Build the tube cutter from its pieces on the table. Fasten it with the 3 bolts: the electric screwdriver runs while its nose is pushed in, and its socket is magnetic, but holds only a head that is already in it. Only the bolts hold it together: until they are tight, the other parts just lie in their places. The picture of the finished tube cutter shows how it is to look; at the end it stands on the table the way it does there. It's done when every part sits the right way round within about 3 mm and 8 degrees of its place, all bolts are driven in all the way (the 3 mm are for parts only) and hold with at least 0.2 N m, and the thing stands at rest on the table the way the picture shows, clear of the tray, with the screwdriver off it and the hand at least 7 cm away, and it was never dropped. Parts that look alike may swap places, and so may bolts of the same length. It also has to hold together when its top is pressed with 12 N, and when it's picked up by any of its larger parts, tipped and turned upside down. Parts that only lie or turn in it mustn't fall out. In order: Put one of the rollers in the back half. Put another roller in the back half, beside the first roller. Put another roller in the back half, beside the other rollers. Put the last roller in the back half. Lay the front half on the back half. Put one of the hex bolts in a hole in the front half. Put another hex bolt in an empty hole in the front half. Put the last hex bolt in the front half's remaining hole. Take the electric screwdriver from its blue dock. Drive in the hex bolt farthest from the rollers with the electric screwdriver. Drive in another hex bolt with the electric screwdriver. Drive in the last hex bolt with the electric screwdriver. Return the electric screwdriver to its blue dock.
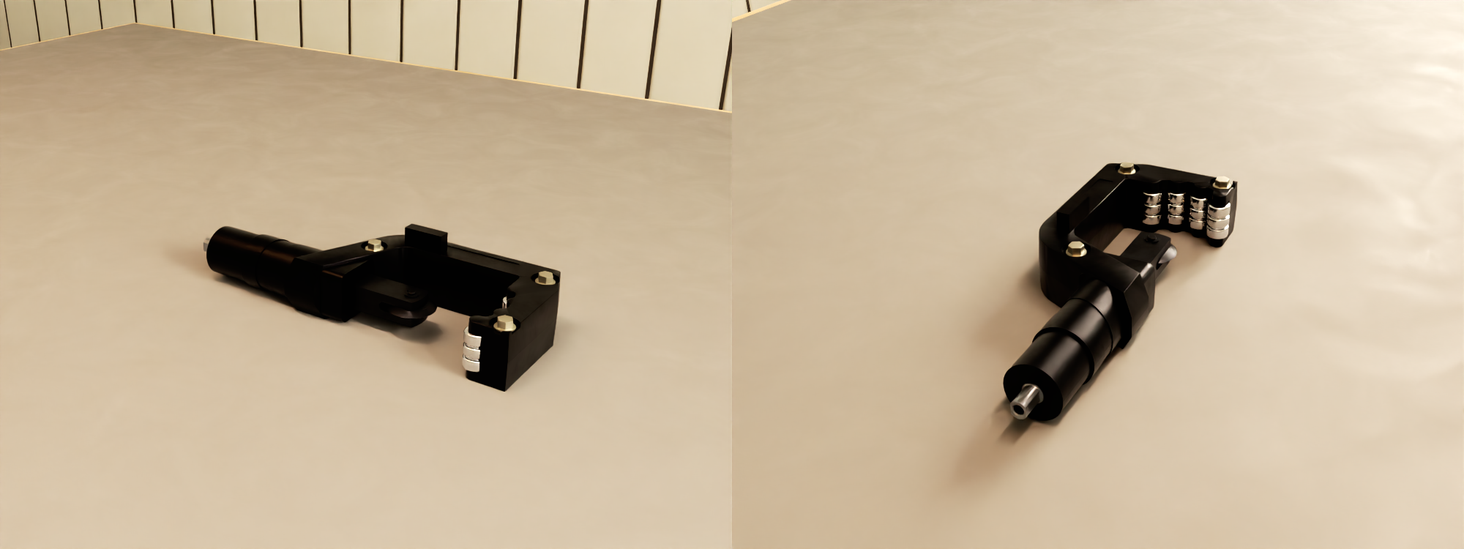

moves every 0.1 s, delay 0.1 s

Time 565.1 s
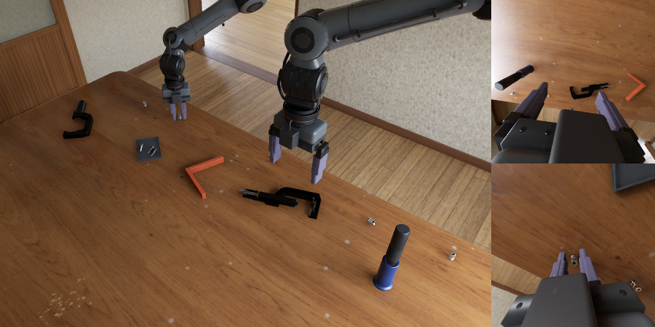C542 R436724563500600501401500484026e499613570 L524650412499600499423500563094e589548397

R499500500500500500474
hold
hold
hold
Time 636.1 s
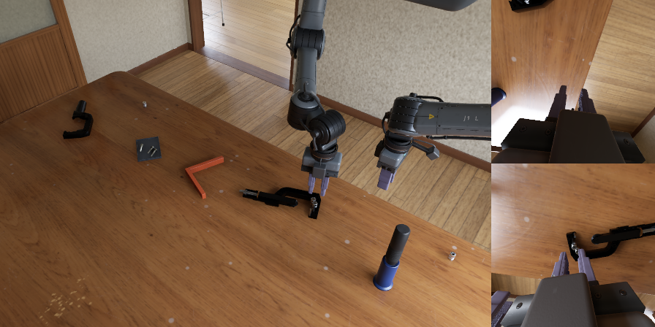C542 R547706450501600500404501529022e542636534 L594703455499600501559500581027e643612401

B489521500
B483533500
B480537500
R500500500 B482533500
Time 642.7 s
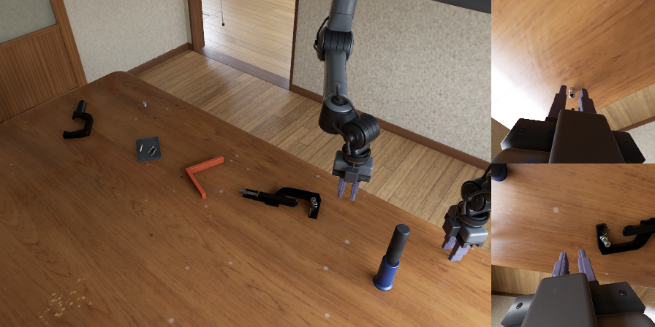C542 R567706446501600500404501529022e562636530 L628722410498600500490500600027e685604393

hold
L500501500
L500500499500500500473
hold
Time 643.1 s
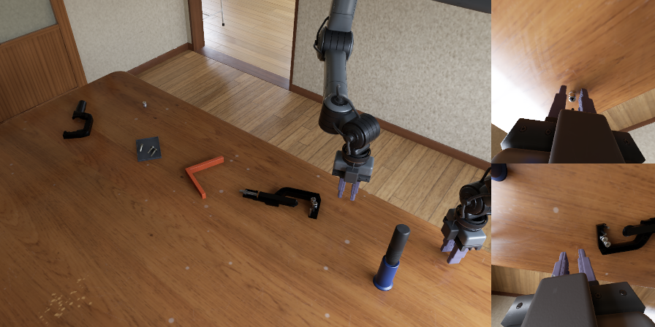C542 R567706446501600500404501529022e562636530 L628723409498600500490500599027e685604394

hold
hold
hold
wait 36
R500499500498497499504 L500495500
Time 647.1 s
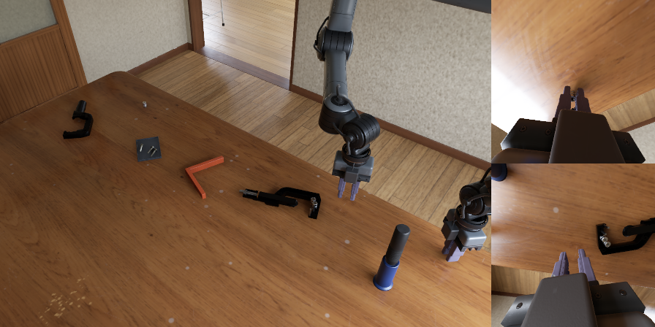C542 R567706446501600500404501529022e562636530 L628723409498600500490500599013e685604394

R500497499494492497500 L500486500e503492494
R499494497489486495500 L497475502
R499491495484481494500 L493464505
R499490495481477492500 L487464511504498503500
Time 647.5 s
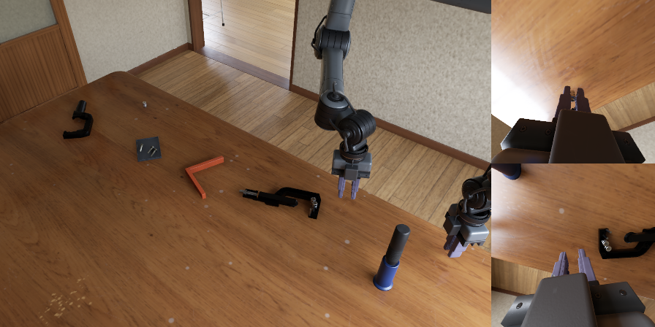C542 R566704445507599488401508513026e556636536 L628715410498600500490500599013e687600391

R500489496479474491500 L481471516511494508500
R502488496479474491500 L476479522518490513500
R502488496479474491500 L470484526523487516500
R502488496479474491500 L465485528525486518500
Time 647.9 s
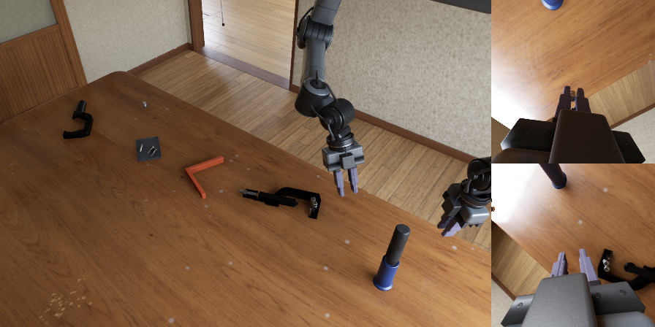C542 R567699443528590465406518471026e545633545 L618703418483597518481479596013e693597391

R500488498479474491500 L461485530526486519500e509504507
R500487498477476493500 L460486529526486520500
R499486497473481496500 L461486524525485520500
R499486497471485498500 L462485520526486519500
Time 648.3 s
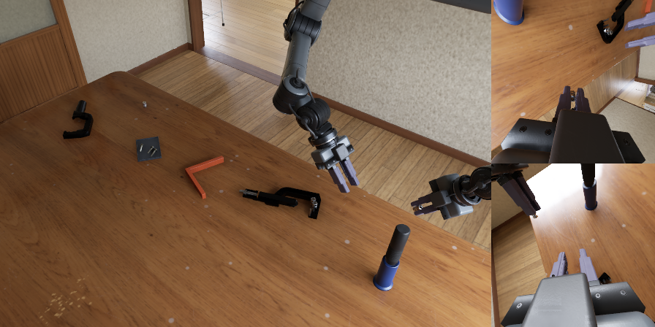C542 R567693442552571453426511434026e538630548 L602697430451575545474439575013e696600395

R499487497469487500500 L460483516527488518500
R498485495467489501500 L457480509528491516500
R498485497467490500500 L456477502530494515500
R498485498467489500500 L459477496528495513500
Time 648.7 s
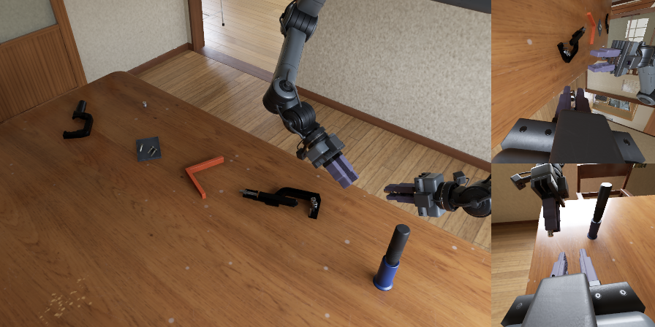C542 R567687441563544436440476424026e536629552 L584688436429538559484409538013e688611401

R498484498467489501500 L465480493525496511500
R499485499470490501500 L475485493519497509500
R500487500474492500500 L483489495513498507500
R500490500479493500500 L491494497508499504500
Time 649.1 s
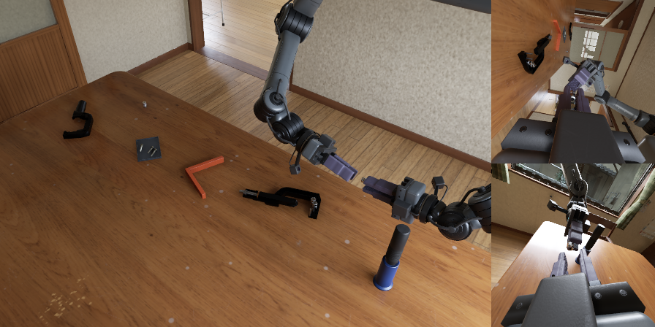C542 R566681440574513434452441435026e531627545 L570680433422505562498400505013e677618406

R499493501485495500500 L496498499
R499496500492497500500
R500499500497499500500
hold
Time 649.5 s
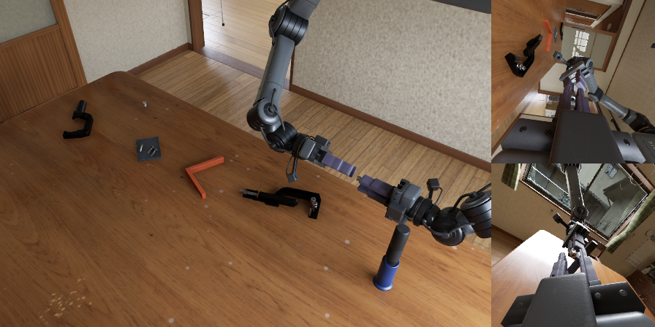C542 R565678440578501437456429445026e528626539 L568679432422500562500400500013e676619406

hold
hold
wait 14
R503500498
R507501495
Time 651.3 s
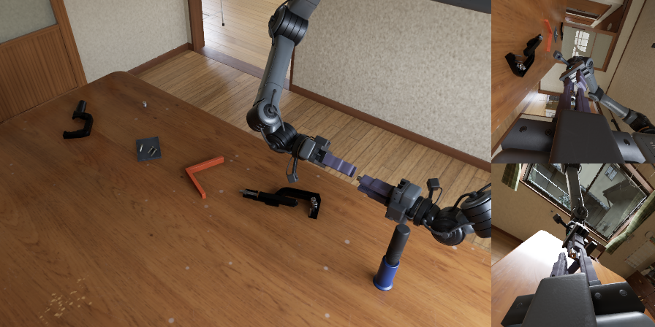C542 R566678440578501437456429445026e528626539 L568679433422500562500400500013e676619406

R510502494
R509501494
R507500495
R506500495
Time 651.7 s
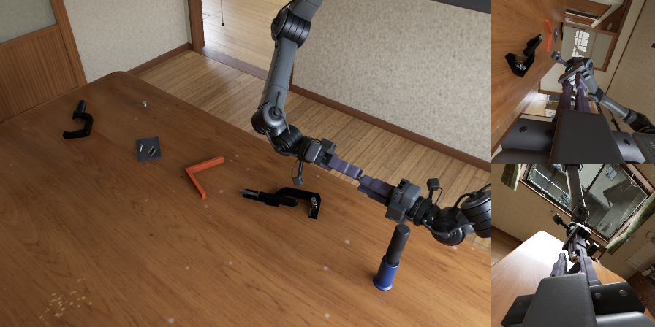C542 R570679437578501437456429445026e530627537 L568679433422500562500400500013e676619406

hold
R501500499
R500500500500500500474
hold
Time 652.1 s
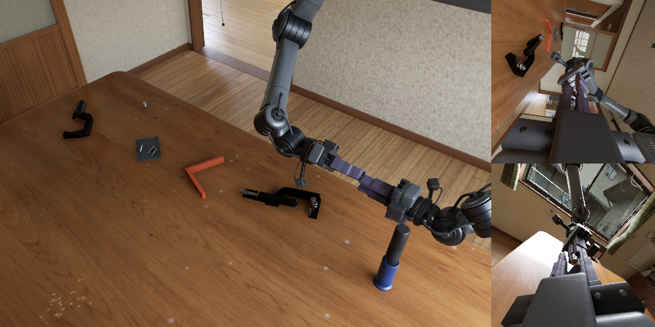C542 R570679436578501437456429445026e531628537 L568679433422500562500400500013e676619406

hold
hold
hold
hold
hold
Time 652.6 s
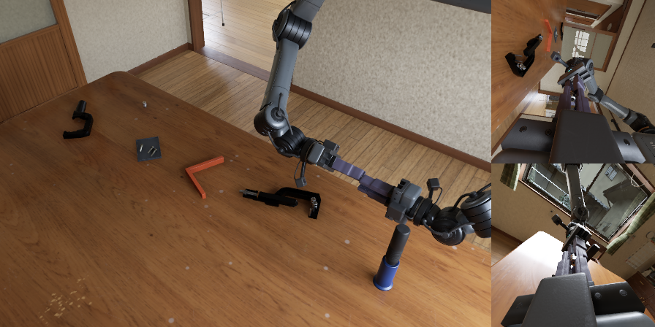C542 R570679436577500437455429445013e531628537 L569680433422500562500400501013e676619406

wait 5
L500499500500500500514
hold
hold
hold
hold
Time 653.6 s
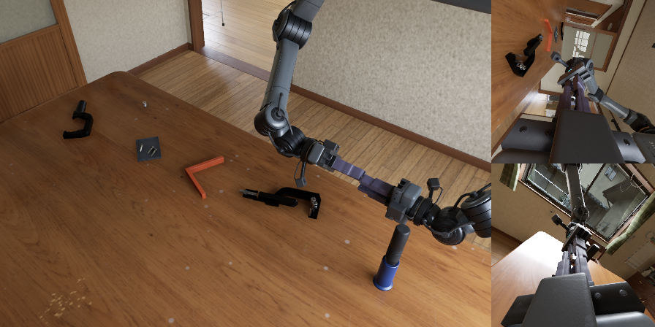C542 R571679436577500437455429445013e531628537 L569679433422500562500400501017e676618406

hold
hold
L504501496
L510500491
